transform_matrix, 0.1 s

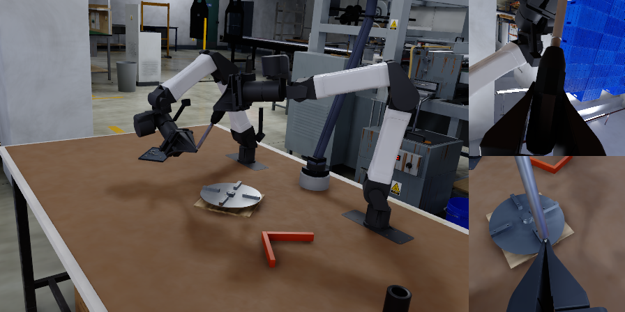R 386 -147 137, -6 86 -50, 97 17 18, 1. L 349 -80 276, 47 -87 -15, 88 47 3, 29. Camera 1032 922 531, -57 -76 -31, -81 58 6
right matrix: -0.241 0.969 -0.060 0.386 0.478 0.172 0.861 -0.147 0.845 0.178 -0.505 0.137; gripper: 0.001
left matrix: -0.047 0.881 0.471 0.349 0.146 0.473 -0.869 -0.080 -0.988 0.028 -0.150 0.276; gripper: 0.029

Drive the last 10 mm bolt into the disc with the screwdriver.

right matrix: -0.238 0.969 -0.066 0.384 0.476 0.176 0.862 -0.146 0.847 0.174 -0.503 0.139; gripper: 0.000
left matrix: -0.049 0.881 0.470 0.348 0.147 0.472 -0.869 -0.080 -0.988 0.027 -0.152 0.275; gripper: 0.019
